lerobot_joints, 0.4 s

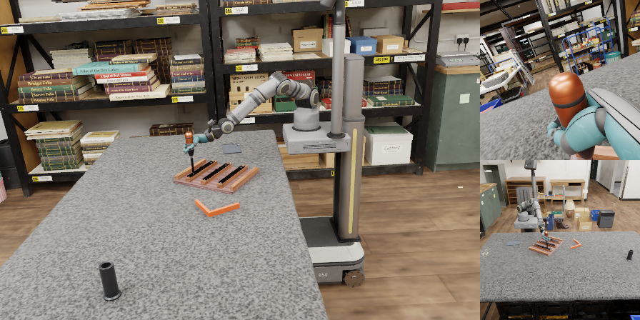R joints -54 58 -30 76 31 -14 75, 644 374 153, 47 76 -45, 85 -53 -2, 0, tips 13 33 102, 17 38 103, 3 35 101. Torso joints 510. Base. Camera 360 2041 743, 3 -93 -36, -100 -1 -6
{"j1.pos": -54.2, "j2.pos": 57.9, "j3.pos": -29.9, "j4.pos": 75.7, "j5.pos": 30.5, "j6.pos": -13.8, "j7.pos": 74.9, "grip.pos": 0, "thumb_x.pos": 13.0, "thumb_y.pos": 32.7, "thumb_z.pos": 102.0, "index_x.pos": 17.4, "index_y.pos": 38.4, "index_z.pos": 103.3, "middle_x.pos": 3.4, "middle_y.pos": 35.2, "middle_z.pos": 101.0, "t1.pos": 510.3, "forward.pos": 0.0, "left.pos": 0.0, "turn_left.pos": 0.0}

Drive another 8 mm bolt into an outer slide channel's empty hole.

{"j1.pos": -55.5, "j2.pos": 58.7, "j3.pos": -31.2, "j4.pos": 75.0, "j5.pos": 32.3, "j6.pos": -13.2, "j7.pos": 74.5, "grip.pos": 0, "thumb_x.pos": 17.4, "thumb_y.pos": 51.6, "thumb_z.pos": 94.1, "index_x.pos": 15.4, "index_y.pos": 20.2, "index_z.pos": 93.2, "middle_x.pos": 3.7, "middle_y.pos": 34.0, "middle_z.pos": 100.3, "t1.pos": 510.3, "forward.pos": 0.1, "left.pos": 0.0, "turn_left.pos": 0.0}
